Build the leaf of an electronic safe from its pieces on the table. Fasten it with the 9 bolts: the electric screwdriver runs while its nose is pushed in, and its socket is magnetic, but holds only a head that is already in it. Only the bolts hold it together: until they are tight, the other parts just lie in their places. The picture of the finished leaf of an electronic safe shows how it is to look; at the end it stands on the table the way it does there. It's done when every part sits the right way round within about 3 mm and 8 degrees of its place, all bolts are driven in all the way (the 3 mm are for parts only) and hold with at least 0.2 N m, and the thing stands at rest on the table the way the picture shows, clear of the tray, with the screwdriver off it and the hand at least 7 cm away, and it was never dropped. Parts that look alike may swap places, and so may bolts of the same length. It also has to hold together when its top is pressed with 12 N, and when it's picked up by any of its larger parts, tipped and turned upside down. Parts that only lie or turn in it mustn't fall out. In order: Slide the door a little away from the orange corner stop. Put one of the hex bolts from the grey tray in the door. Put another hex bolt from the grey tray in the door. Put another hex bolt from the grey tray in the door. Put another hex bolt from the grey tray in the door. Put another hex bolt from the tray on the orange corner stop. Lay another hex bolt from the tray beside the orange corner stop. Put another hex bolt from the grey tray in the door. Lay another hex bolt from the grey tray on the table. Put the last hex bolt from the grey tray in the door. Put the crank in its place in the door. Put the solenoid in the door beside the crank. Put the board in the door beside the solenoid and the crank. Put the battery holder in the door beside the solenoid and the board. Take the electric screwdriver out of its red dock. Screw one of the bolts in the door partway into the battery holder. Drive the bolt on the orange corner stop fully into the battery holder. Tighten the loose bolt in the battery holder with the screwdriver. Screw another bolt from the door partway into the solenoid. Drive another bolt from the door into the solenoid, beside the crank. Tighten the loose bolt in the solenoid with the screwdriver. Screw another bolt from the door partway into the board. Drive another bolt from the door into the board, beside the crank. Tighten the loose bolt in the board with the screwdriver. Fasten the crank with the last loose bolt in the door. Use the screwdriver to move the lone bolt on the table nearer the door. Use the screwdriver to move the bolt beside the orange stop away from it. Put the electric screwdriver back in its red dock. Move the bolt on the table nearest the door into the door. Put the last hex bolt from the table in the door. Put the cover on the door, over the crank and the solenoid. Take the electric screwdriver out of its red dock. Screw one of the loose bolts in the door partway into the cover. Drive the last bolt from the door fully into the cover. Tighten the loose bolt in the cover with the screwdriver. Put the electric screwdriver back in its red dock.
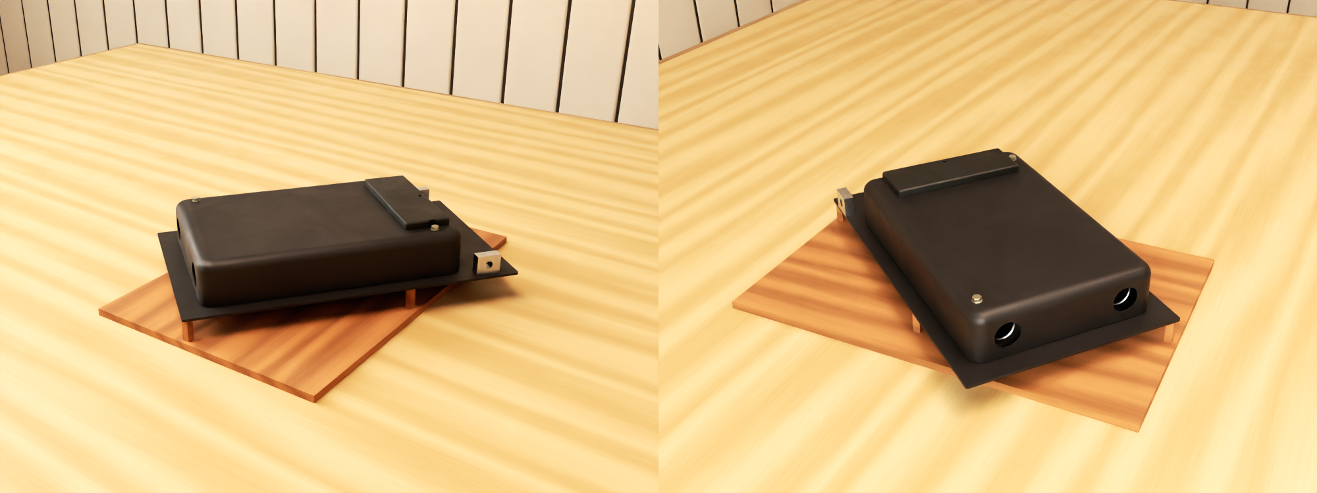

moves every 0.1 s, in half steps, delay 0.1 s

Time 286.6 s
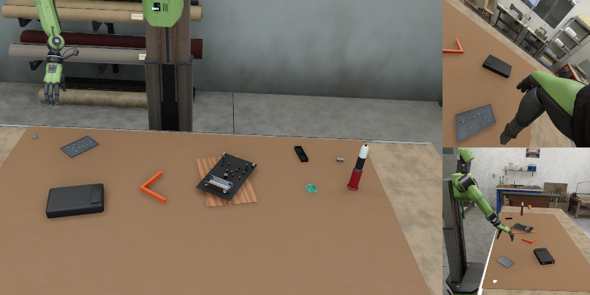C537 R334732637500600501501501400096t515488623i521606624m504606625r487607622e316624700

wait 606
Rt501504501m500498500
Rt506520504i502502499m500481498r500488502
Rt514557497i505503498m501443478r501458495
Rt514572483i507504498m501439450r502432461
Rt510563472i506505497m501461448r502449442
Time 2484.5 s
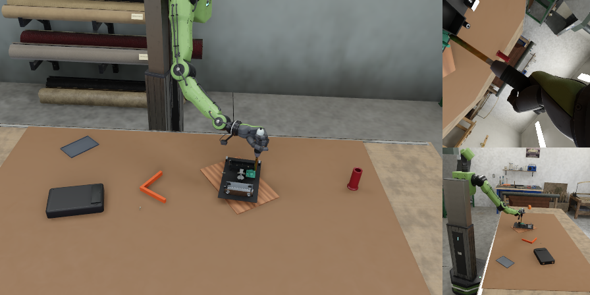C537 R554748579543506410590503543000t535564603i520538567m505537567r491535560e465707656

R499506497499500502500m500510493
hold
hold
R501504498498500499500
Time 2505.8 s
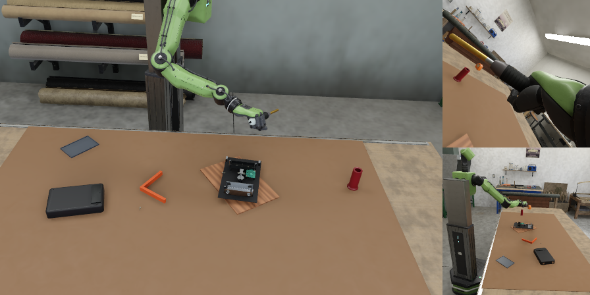C537 R551732584539581457576445465000t535564603i520538567m506537567r490535560e448692643

R576502567496492495500m499510492 B500500565
R557500556498494496500 B500500567
R524498532 B500500561
R493496503500500500500 B500500550
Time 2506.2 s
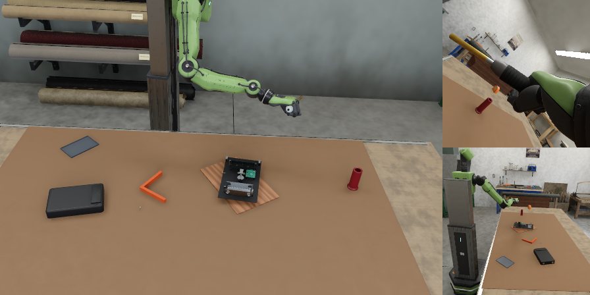C537 R592733616551579465580442484000t535564603i520538567m505537567r490535560e476702652

R468496470502502501500 B500500533
R448496441505504504500 B500500515
R440496426506506505500
R445496432506506505500m500510492
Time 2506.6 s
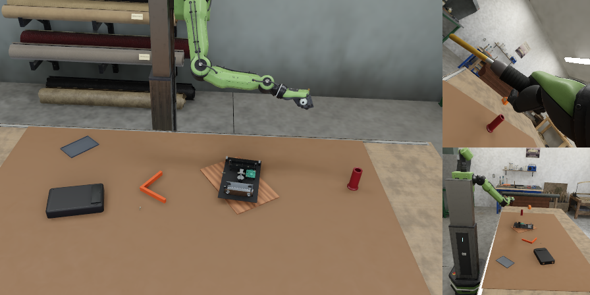C537 R600732624552580470582443490000t535564603i520538567m505537567r490535560e481696648

R462496455504506504500
R480498480
R494498495500502503500
hold
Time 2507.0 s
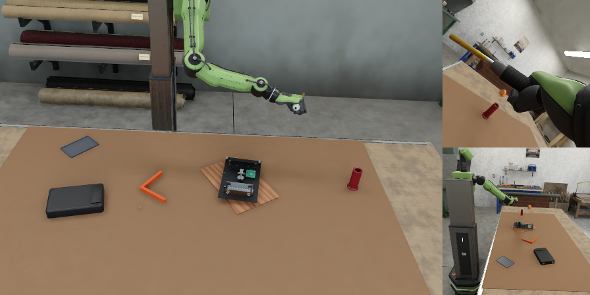C537 R593732615549582470583445487000t535564603i520538567m505537567r490535560e478691644

hold
Rm501510492
hold
R499498501
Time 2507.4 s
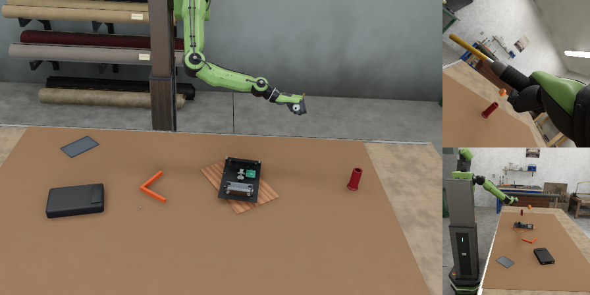C537 R593732615549582469583446486000t535564603i520538567m505537567r490535560e478691644

hold
R499498501 B504500500
B512500500
Rm500510492 B522500500
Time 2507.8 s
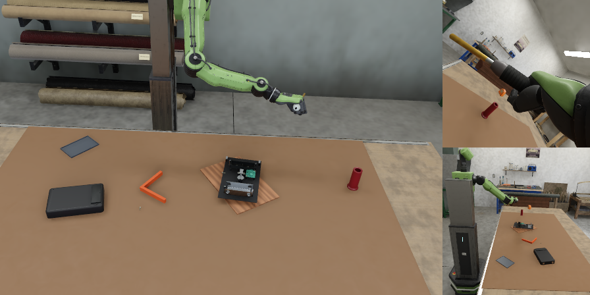C537 R594732615549582469583445486000t535564603i520538567m506537567r490535560e479691644

B532500500
B541500499
R501500501i501507490 B549500499
Rm499510492 B555500499
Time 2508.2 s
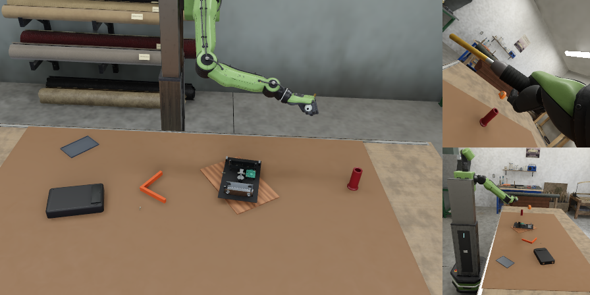C537 R611732615549582469583446486000t535564603i520538567m506537567r490535560e496691644

B561500499
B566500499
B570500499
Rr500510493 B573500499
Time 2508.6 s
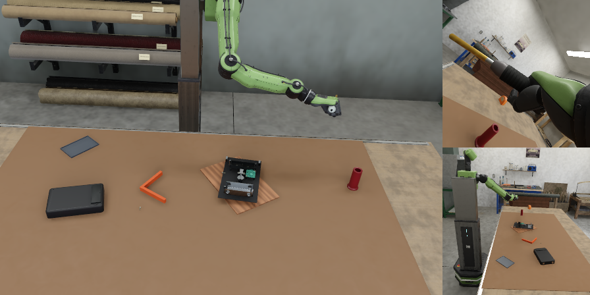C537 R633732614549582469583446486000t535564603i520538567m505537567r490535560e515691644

B574500499
R497498500 B573500499
Rm500510493 B571500499
B568500499
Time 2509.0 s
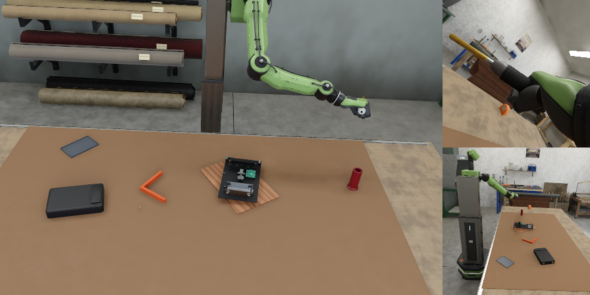C537 R664732614548582469583446486000t535564603i520538567m505537567r491535560e545691643

B563500499
B558500499
B551500499
B543500499
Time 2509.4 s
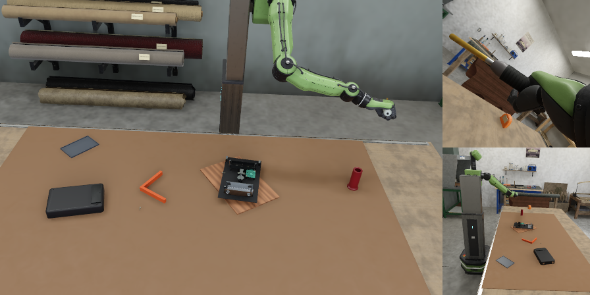C537 R689732613548582469583446486000t535564603i520538567m505537567r491535560e571691643

R495496503r499509493 B534500499
Ri500507491 B525500500
R496496505 B516500500
R496496505m501510492
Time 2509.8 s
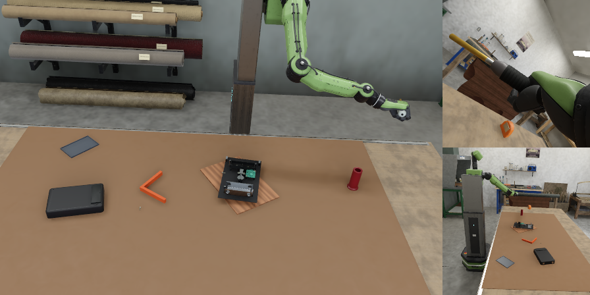C537 R702732613548582469583446486000t535564603i520538567m505537567r491535560e586691643

R493496499 B501500496
R485494490502502501500 B499500488
R477496478503504503500 B500500479
R472498468505504504500 B500500471
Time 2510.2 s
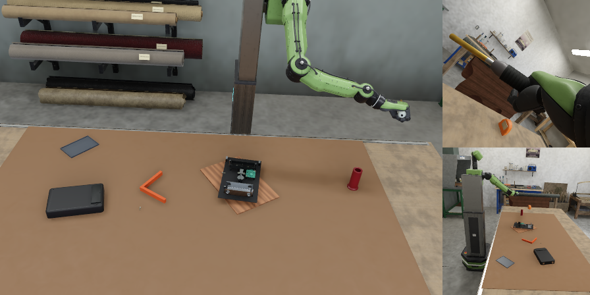C537 R698732609547582468583446483000t535564603i520538567m506537567r491535560e586690642

R469498465503504505500m500510492r499510493 B500500464
R469498465503506505500i501507491 B500500456
R467498468504506505500 B500500449
R467498470504506505500 B500500442
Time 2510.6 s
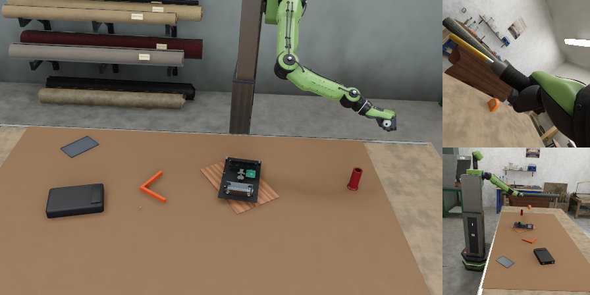C537 R675732589539584463581449470000t535564603i520538567m506537567r491535560e572685638

R469500474504506505500 B500500436
R470500476504506505500m499510492 B500500431
R472500481503506504500 B500500426
R474498484504504502500 B500500422
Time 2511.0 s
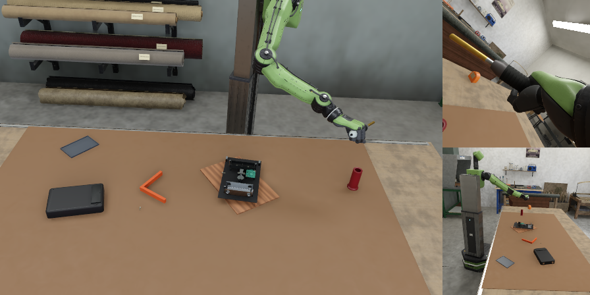C537 R636733567528586457573452451000t535564603i520538567m505537567r491535560e549680637

R475500488504504501500 B500500418
R478500491503504503500 B500500416
R481498493501504502500 B500500414
R486498497502504500500 B500500412
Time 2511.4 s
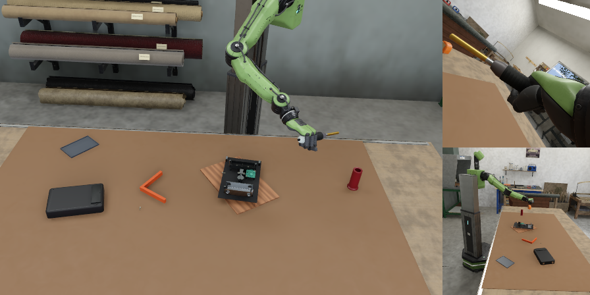C537 R585733554514587453558454433000t535564603i520538567m505537567r491535560e521677643

R488498500 B500500411
B500500412
Rm500510493 B500500413
R504496504500500500500 B500500415
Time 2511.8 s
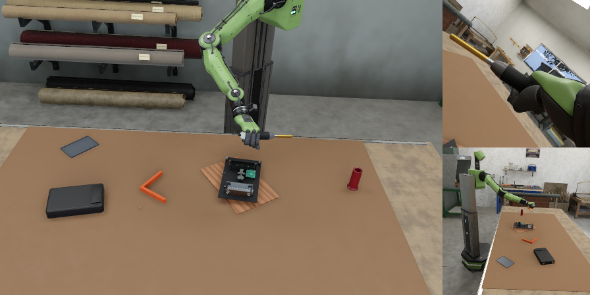C537 R532733556501587452538455419000t535564603i520538567m505537567r491535560e494676658

R510496503 B500500418
R516496501500498500500 B500500422
R521496501498496499500m501510492 B500500426
R523496501 B500500431
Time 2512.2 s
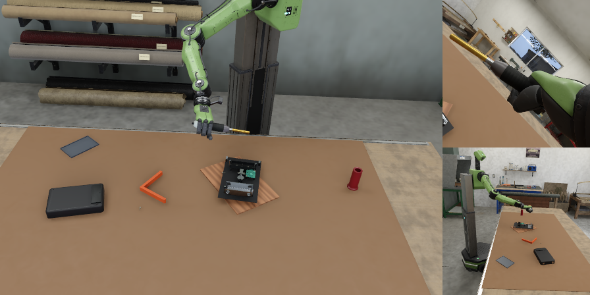C537 R489733569490587452519454413000t535564603i520538567m505537567r490535560e474677678

R525494499497496499500 B500500436
R529494496497496499500 B500500442
R535494494496494500500 B500500449
R538496491496494500500 B500500456
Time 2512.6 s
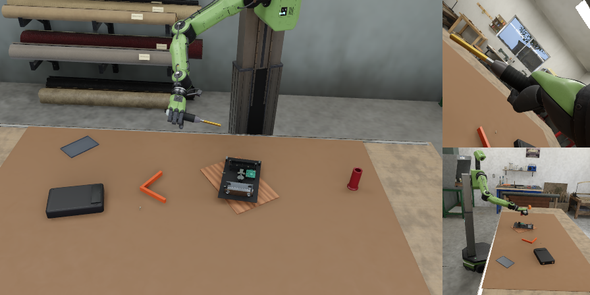C537 R462733585484586452506452412000t535564603i520538567m506537567r491535560e463679697

R542496489496494500500m500510492r498509494 B500500464
R542496488496494500500 B500500472
R543496486496494501500 B500500480
R545496484496494501500m499510492 B500500488
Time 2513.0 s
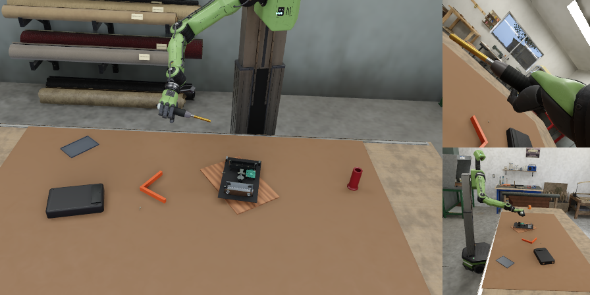C537 R454732593480584450502449414000t535564603i520538567m506537567r490535560e460683708

R546498485496494501500
R543498484496494501500r500509493
R533498488497496500500
R521498495
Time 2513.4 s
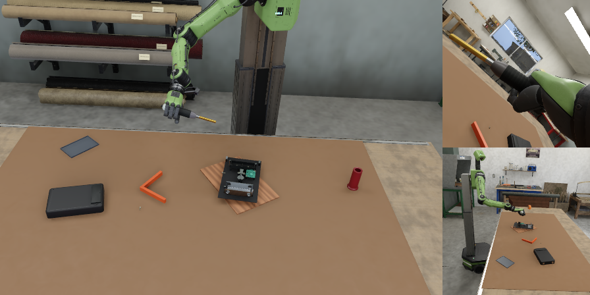C537 R461732590481582446505446416000t535564603i520538567m505537567r490535560e464690709

R512498499499498498500
hold
Rm501510493
hold
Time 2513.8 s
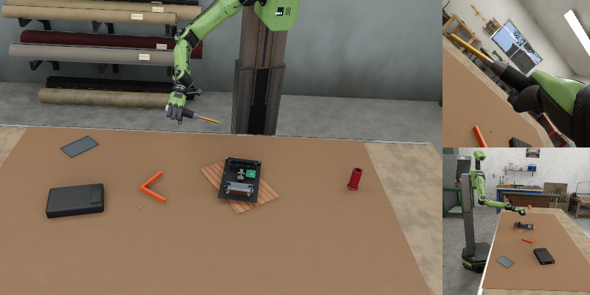C537 R463732590481582446505445416000t535564603i520538567m506537567r490535560e465691708

hold
hold
R501498502
hold
hold
hold
hold
Rm499509492
hold
hold
Ri501507491
hold
hold
Rm500510492
hold
hold
hold
hold
hold
Rm501510492
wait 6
Rm500510493
hold
hold
Rm499510492
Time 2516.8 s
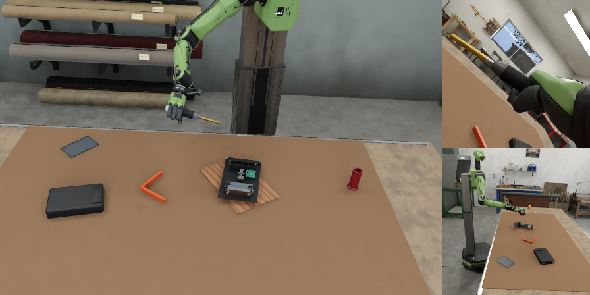C537 R463732589481582445505445416000t535564603i520538567m505537567r490535560e465691708

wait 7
R501486502
R500468503
R501450504500502500500m500510492
R504446509502502499500
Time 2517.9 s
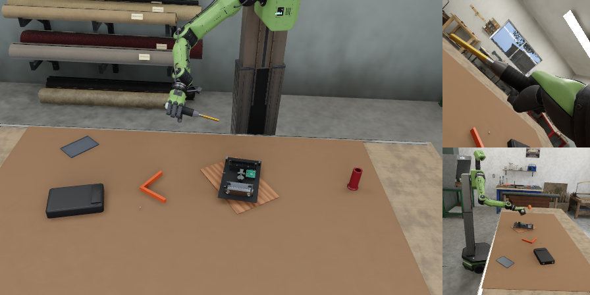C537 R462728589481582445505445417000t535564603i520538567m505537567r490535560e464689708

R507456510
R505476507
R502494503
Rm501510493
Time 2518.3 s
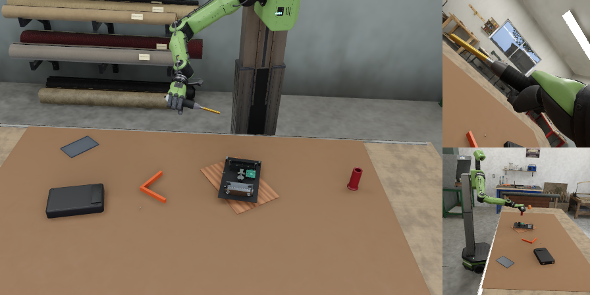C537 R463721590481582446504445416000t535564603i520538567m505537567r490535560e459682709

Rr500509493
hold
R502498503
R502504503
R501514502r499509493e498514501
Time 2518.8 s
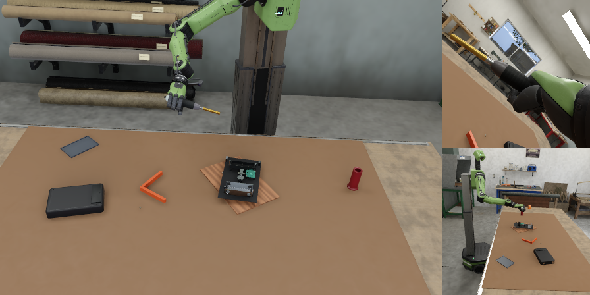C537 R463721590481582446504445416000t535564603i520538567m506537567r491535560e459682709

R501524502e496526501
R501532502m499510492e496534501
R500538503e496538501
R501546504e497546502
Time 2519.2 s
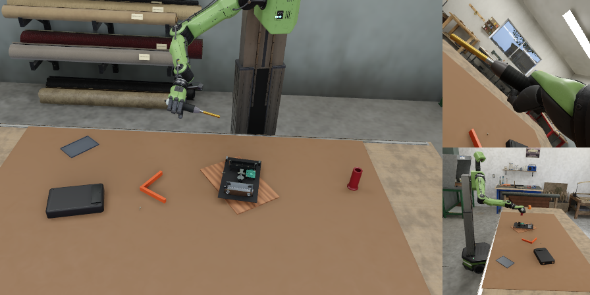C537 R463726590481582446504445416000t535564603i520538567m506537567r491535560e459688709

R502554503i501507490e497554502
R502560503e496562501
R501566502e496568501
R501570502e491572501
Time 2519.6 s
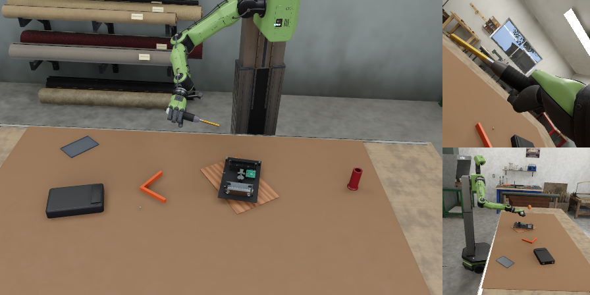C537 R463738590481582446504446416000t535564603i520538567m505537567r491535560e460699709

R500574503e486578500
R502576503e481582501
R501578502r499509493e476588500
R501578502e468592500
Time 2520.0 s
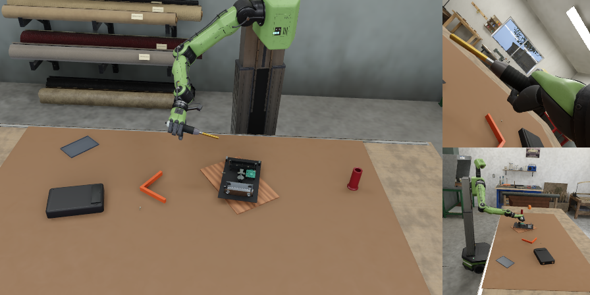C537 R463753590481582446505446416000t535564603i520538567m505537567r491535560e463713709

R501578502e461594501
R502576503e454596501
R504572502e447598501
R501570502m501510492e441600503
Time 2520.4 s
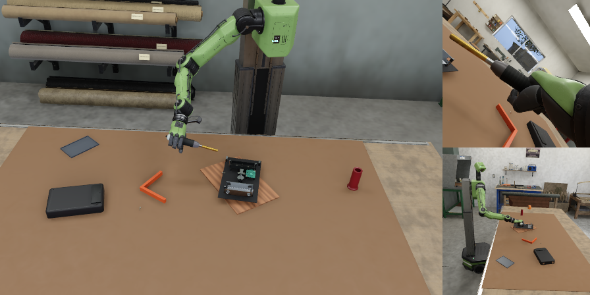C537 R463770590482582446505446416000t535564603i520538567m505537567r490535560e466727709

R503566500i500507491e435600505
R501560502e430598505
R503554500e426594506
R503546500e423588506
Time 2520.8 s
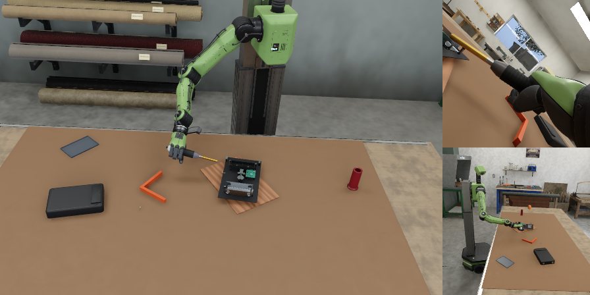C537 R463784590482583447505447416000t535564603i520538567m506537567r490535560e468740708

R503538500e421582507
R501530502m500510493e421572507
R502522503e426562506
R502514503e430550505
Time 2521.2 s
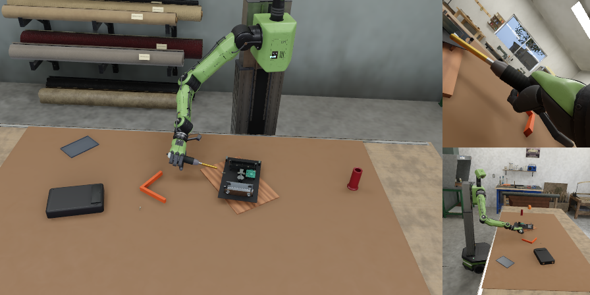C537 R463792590482582446505446416000t535564603i520538567m506537567r490535560e468749708

Ri501507491e436538504
Rm499510492e445528502
Re454520501
Re464512501
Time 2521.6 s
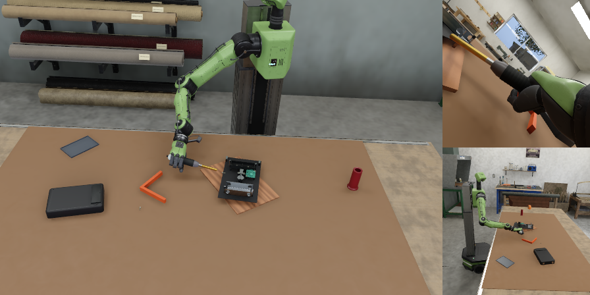C537 R463794590481582446504446416000t535564603i520538567m505537567r490535560e462754709

R501498502e476508500
hold
R501496502r499509494
R501486502
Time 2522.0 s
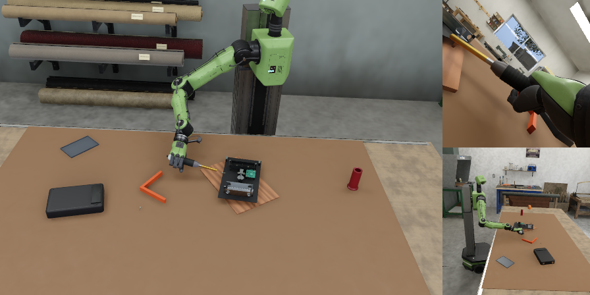C537 R463794590481582446504445416000t535564603i520538567m505537567r490535560e459755709

R502476503e498478501
R501474504
R500484503m501510493
hold
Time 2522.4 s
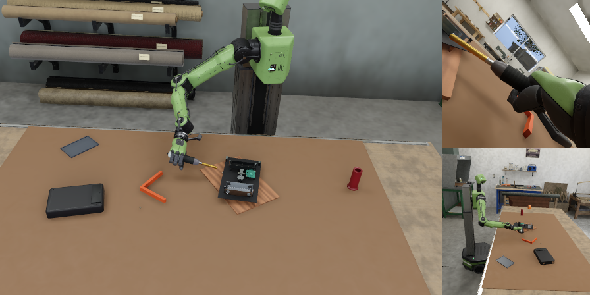C537 R463790590481582446504445416000t535564603i520538567m505537567r490535560e458751709

R501498502
hold
hold
R501498502
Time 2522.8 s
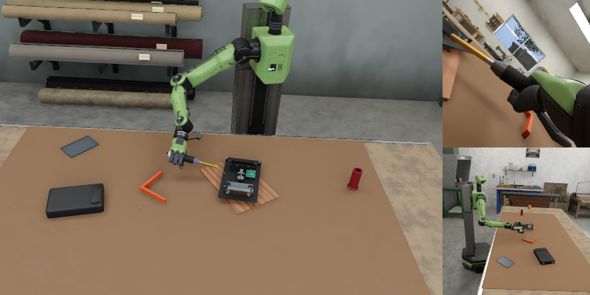C537 R463790590481582446504445416000t535564603i520538567m506537567r490535560e458751709

hold
R501504502
R501512502m500509492e498514501
R501516502r499509493
R500510503
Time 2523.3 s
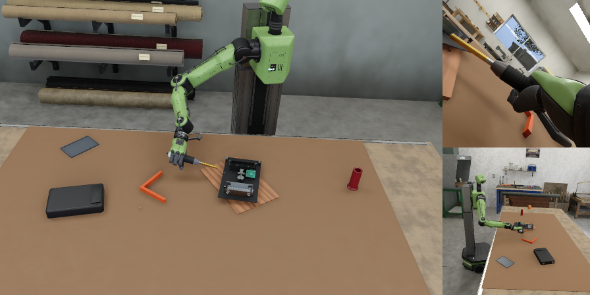C537 R463791590481582446504445416000t535564603i520538567m506537567r490535560e458752709

hold
hold
Rm499510492r500509493
hold
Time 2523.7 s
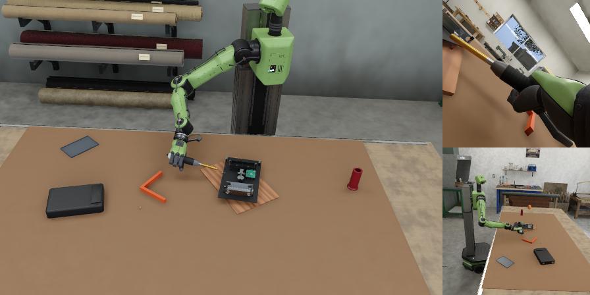C537 R463793590481582446504446416000t535564603i520538567m505537567r491535560e459754709

hold
hold
R501494502
R501490502m500510492
Rr499509493
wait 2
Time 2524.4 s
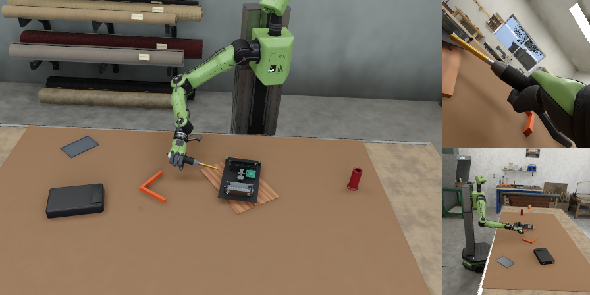C537 R463792590481582446504445416000t535564603i520538567m505537567r491535560e458753709

hold
hold
Rm501510492
hold
hold
hold
hold
hold
hold
Rm500510493
hold
hold
Rm499510492
hold
hold
Ri501507491
hold
hold
hold
hold
Rm500510492
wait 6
Rm501510493
hold
hold
hold
hold
hold
Rm500510492
hold
Rr499509494
Rm499510492
hold
hold
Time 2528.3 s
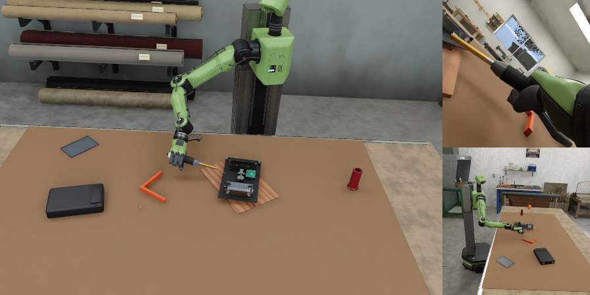C537 R463792590481582446504445416000t535564603i520538567m506537567r490535560e458753709

hold
hold
hold
hold
Rr499509493
hold
hold
Rm501510492
hold
hold
hold
hold
hold
Rm500510492
hold
hold
Rr500509493
hold
Rm499510492
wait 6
Rr499509493
Rm500510492
hold
hold
Ri500507490
hold
hold
Rm501510493
hold
hold
hold
Ri501507491r499509494
